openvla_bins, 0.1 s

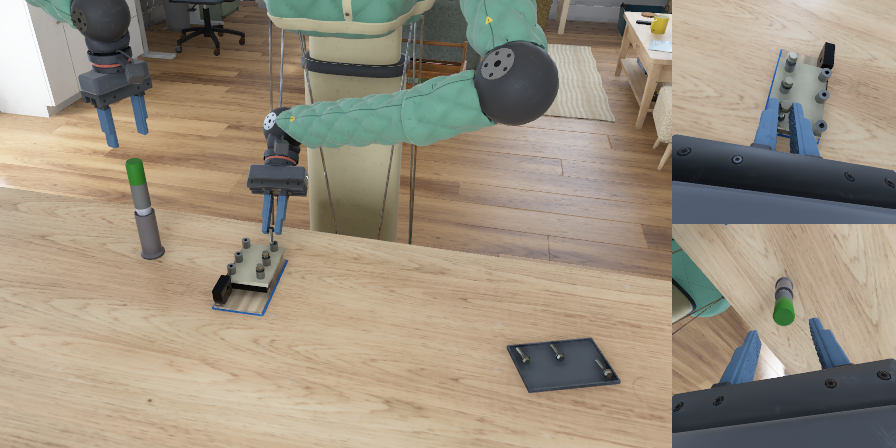R -373 -162 1067, 1 83 56, -56 46 -69, 56. L -123 7 1145, -9 95 -28, -99 -6 14, 14. Base. Camera 721, 0 -83 -55

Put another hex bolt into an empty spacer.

128 128 128 128 128 128 129 128 128 129 128 128 128 20 128 128 128
